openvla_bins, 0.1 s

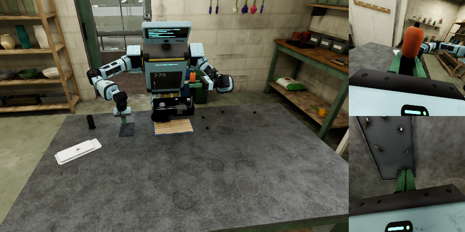R -352 53 1435, 0 84 54, -98 11 -17, 2. L 96 -187 1199, -98 11 -17, -20 -52 83, 29. Base. Camera 1593, 0 -84 -54

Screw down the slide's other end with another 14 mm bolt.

128 128 128 128 128 128 0 128 128 128 128 128 128 1 128 128 128
